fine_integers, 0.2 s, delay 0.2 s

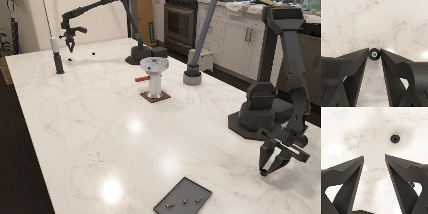R 458 -668 85, 1 0 -100, -22 -98 0, 35. L 267 674 33, 51 -1 -86, -2 -100 0, 19. Camera 831 974 565, -47 -73 -49, -84 54 0
45815,-66818,8536,-31210,3395,-118,3520,26698,67356,3263,30295,-292,8237,1905

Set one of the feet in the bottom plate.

46990,-71885,5887,-31080,4758,-93,3520,26698,67356,3263,30295,-292,8237,1490
